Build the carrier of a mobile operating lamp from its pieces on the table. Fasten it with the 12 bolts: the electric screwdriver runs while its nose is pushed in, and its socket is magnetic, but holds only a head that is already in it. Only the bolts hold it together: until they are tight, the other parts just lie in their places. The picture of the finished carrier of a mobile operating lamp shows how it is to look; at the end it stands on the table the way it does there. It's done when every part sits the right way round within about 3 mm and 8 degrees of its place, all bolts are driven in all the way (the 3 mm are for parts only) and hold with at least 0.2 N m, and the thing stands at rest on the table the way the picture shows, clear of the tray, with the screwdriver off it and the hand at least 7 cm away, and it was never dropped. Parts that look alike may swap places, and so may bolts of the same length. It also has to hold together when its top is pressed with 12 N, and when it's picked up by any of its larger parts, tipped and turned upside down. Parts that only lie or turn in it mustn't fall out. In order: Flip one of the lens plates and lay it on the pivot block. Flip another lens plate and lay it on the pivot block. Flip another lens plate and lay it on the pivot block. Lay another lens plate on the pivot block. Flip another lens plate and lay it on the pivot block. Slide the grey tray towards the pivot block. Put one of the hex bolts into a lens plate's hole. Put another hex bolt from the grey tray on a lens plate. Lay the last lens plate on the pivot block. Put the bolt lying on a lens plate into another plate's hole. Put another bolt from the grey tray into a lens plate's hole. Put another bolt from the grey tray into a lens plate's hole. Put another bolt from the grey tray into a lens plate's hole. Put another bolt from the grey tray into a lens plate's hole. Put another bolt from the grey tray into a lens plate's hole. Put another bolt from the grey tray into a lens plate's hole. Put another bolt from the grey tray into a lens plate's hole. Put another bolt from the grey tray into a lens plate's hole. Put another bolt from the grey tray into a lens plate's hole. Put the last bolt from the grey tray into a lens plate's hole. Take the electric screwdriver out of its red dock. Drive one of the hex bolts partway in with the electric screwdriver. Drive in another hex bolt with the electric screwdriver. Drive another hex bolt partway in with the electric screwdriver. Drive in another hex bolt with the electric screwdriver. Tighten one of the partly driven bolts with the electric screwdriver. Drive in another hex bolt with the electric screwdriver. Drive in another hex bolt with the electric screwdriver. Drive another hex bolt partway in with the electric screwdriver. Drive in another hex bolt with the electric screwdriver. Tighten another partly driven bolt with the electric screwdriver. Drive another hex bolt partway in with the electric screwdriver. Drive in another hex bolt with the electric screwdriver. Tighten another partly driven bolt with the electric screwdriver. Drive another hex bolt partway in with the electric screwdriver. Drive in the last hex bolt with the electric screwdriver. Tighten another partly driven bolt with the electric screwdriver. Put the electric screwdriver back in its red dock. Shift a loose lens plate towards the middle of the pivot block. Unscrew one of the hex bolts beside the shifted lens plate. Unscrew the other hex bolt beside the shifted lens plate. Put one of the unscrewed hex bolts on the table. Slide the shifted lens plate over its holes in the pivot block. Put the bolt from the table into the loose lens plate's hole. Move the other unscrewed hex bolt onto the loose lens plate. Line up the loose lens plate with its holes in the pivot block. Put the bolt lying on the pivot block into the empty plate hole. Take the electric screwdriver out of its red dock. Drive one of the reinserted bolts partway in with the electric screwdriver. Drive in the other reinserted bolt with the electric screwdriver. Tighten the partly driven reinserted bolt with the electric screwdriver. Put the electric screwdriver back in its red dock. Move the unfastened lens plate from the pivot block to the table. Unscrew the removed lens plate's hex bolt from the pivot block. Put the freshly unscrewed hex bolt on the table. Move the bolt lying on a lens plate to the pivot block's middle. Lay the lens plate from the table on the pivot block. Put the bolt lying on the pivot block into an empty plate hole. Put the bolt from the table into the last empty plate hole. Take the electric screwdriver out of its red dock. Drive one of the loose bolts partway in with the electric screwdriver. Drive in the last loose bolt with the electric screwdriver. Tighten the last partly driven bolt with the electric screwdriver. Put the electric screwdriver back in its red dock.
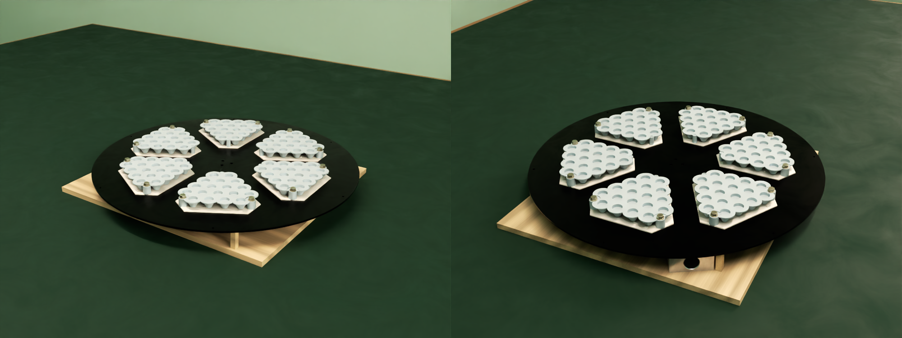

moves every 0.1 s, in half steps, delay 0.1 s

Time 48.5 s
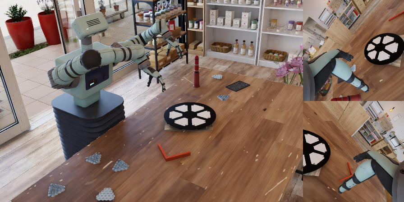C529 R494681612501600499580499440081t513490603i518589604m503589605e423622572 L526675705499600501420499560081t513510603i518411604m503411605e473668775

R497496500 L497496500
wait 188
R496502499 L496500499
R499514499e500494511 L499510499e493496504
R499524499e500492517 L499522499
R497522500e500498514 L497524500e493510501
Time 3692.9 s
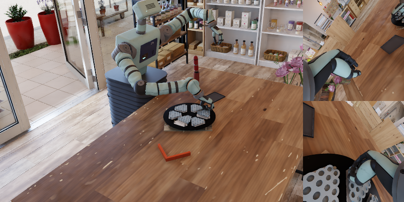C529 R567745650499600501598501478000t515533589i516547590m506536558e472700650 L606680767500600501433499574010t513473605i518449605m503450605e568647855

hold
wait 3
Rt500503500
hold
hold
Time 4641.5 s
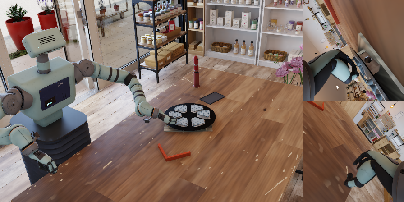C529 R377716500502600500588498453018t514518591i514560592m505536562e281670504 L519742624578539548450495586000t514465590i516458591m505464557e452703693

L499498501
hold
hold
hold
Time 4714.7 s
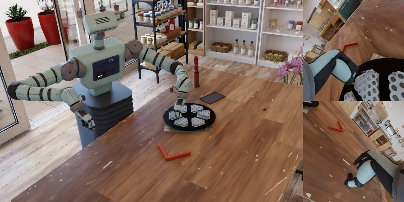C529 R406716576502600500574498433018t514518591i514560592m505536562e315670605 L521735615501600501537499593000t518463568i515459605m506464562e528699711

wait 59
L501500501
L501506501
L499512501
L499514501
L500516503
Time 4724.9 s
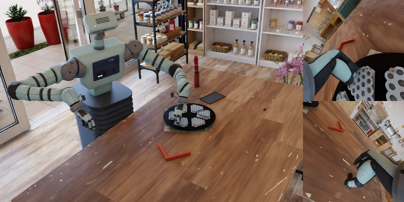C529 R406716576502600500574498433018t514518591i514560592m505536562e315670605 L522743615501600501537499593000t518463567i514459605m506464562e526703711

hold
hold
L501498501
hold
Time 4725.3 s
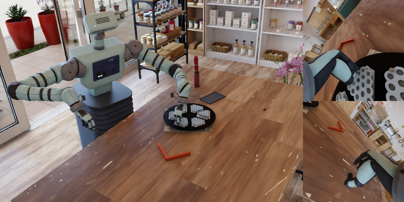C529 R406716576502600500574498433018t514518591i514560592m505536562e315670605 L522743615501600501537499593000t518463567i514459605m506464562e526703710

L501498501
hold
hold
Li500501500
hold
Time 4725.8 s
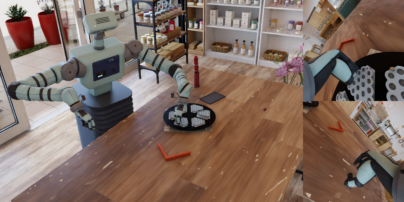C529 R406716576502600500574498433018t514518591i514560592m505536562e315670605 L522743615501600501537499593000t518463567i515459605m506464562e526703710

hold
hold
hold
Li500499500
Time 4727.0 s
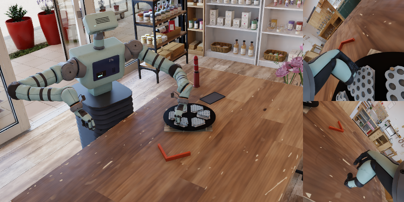C529 R406716577502600500574498433018t514518591i514560592m505536562e315670605 L522743615501600501537499593000t518463567i514459605m506464562e526703710

Li499500500
Li500499501
Li500498501
Li500501500
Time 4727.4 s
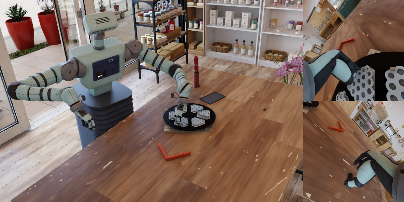C529 R406716577502600500574498433018t514518591i514560592m505536562e315670605 L522743615501600501537499593000t518463567i514460605m506464562e526703710

Li500501500
hold
hold
Li500499500
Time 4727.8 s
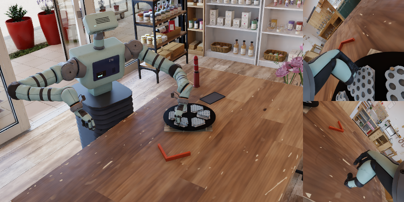C529 R406716576502600500574498433018t514518591i514560592m505536562e315670605 L522743615501600501537499593000t518463567i515461604m506464562e526703710

hold
hold
Li500499501
Li500499500
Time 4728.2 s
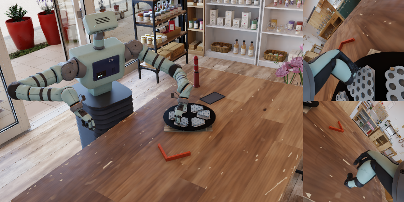C529 R406716576502600500574498433018t514518591i514560592m505536562e315670605 L522743615501600501537499593000t518463567i515462604m506464562e526703710

hold
Li499498501
Li500500501
hold
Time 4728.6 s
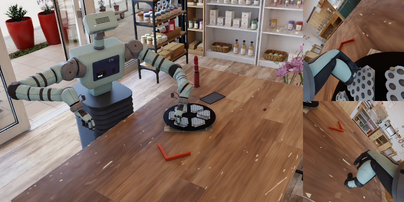C529 R406716576502600500574498433018t514518591i514560592m505536562e315670605 L522743615501600501537499593000t518463567i515460604m506464562e526703710

Li500499500
Li500499500
hold
hold
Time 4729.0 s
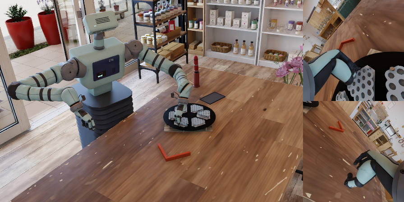C529 R406716576502600500574498433018t514518591i514560592m505536562e315670605 L522743615501600501537499593000t518463567i515462604m506464562e526703710

Li500499501
hold
Li499497501
hold
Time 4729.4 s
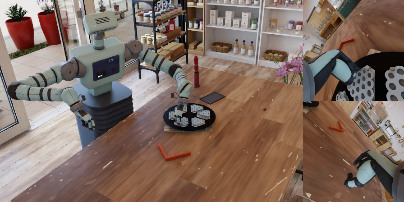C529 R406716576502600500574498433018t514518591i514560592m505536562e315670605 L522743615501600501537499593000t518463567i515462604m506464562e526703710

hold
hold
hold
hold
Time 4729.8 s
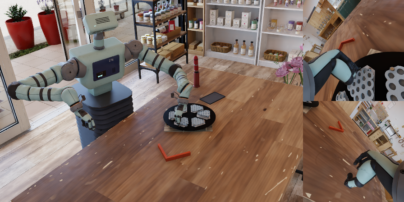C529 R406716576502600500574498433018t514518591i514560592m505536562e315670605 L522743615501600501537499593000t518463567i515460604m506464562e526703710

hold
hold
hold
hold
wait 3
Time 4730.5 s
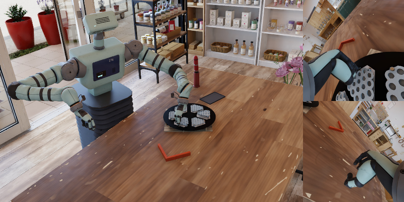C529 R406716576502600500574498433018t514518591i514560592m505536562e315670605 L522743615501600501537499593000t518463567i514460604m506464562e526703710

hold
hold
hold
hold
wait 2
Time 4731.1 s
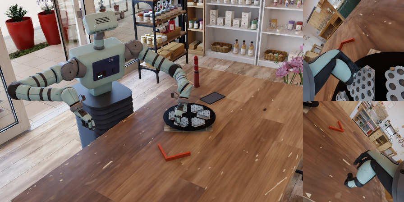C529 R406716576502600500574498433018t514518591i514560592m505536562e315670605 L522743615501600501537499593000t518463567i514460604m506464562e526703710

hold
hold
hold
hold
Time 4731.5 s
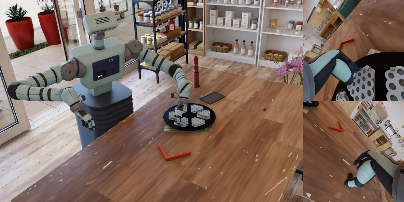C529 R406716576502600500574498433018t514518591i514560592m505536562e315670605 L522743615501600501537499593000t518463567i514460604m506464562e526703710

hold
hold
hold
hold
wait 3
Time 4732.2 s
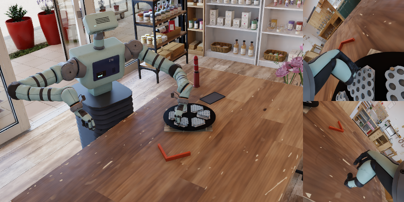C529 R406716576502600500574498433018t514518591i514560592m505536562e315670605 L522743615501600501537499593000t518463567i514460604m506464562e526703710

hold
hold
hold
hold
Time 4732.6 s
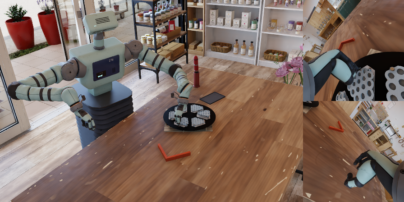C529 R406716576502600500574498433018t514518591i514560592m505536562e315670605 L522743615501600501537499593000t518463567i514460604m506464562e526703710

hold
hold
hold
hold
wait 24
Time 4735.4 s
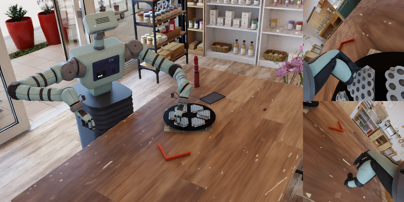C529 R406716576502600500574498433018t514518591i514560592m505536562e315670605 L522743615501600501537499593000t518463567i514460604m506464562e526703710

hold
L500498503
hold
hold
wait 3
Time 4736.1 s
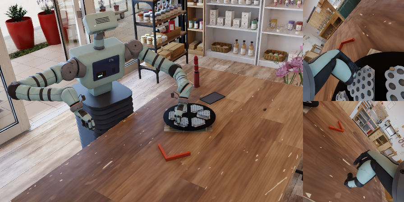C529 R406716576502600500574498433018t514518591i514560592m505536562e315670605 L522743615501600501537499593000t518463567i514460604m506464562e526703710

Li500499500
hold
Li500500501
hold
hold
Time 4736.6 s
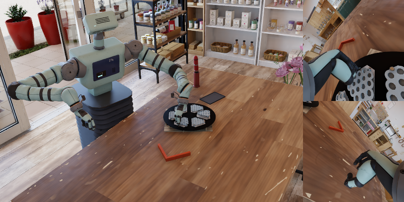C529 R406716577502600500574498433018t514518591i514560592m505536562e315670605 L522743615501600501537499593000t518463567i515460604m506464562e526703710

Li500499500
L499496501
hold
Li500498501
Li500499500
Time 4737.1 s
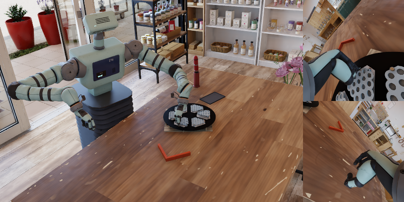C529 R406716576502600500574498433018t514518591i514560592m505536562e315670605 L522743615501600501537499593000t518463567i515461604m506464562e526703710

hold
Li499499500
hold
hold
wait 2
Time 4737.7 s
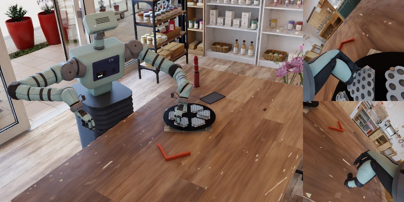C529 R406716576502600500574498433018t514518591i514560592m505536562e315670605 L522743615501600501537499593000t518463567i514460604m506464562e526703710

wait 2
L499498501
L497498500
L497498500i500498501
L497498500
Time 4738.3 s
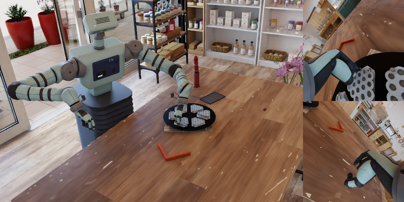C529 R406716577502600500574498433018t514518591i514560592m505536562e315670605 L522743615501600501537499593000t518463567i514460604m506464562e526703710

L497498500
L497498500i500501500
L497496500
L496496501
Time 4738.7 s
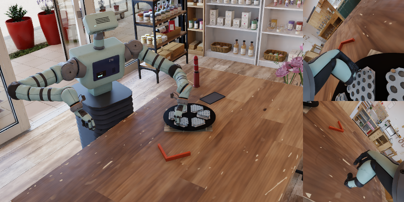C529 R406716576502600500574498433018t514518591i514560592m505536562e315670605 L522743614501600501537499593000t518463567i514459605m506464562e525703709

L496496501
L497496500
L497496500
hold
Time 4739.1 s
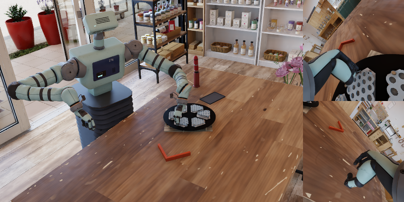C529 R406716577502600500574498433018t514518591i514560592m505536562e315670605 L521743614501600501537499593000t518463567i514459605m506464562e525703709

L499498501
hold
L499498501
hold
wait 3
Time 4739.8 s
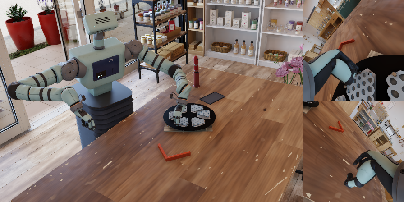C529 R406716576502600500574498433018t514518591i514560592m505536562e315670605 L521743614501600501537499593000t518463567i514459605m506464562e525703709

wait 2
L499494501
L499492501
L499490501
L499488501
L499486501
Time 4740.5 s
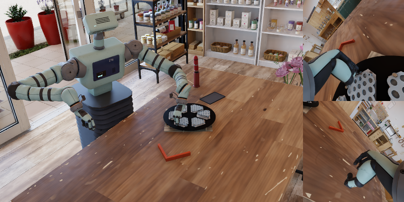C529 R406716576502600500574498433018t514518591i514560592m505536562e315670605 L520742614501600501537499593000t518463567i514459605m506464562e525703709

L499488501
L499490501
hold
L499496501
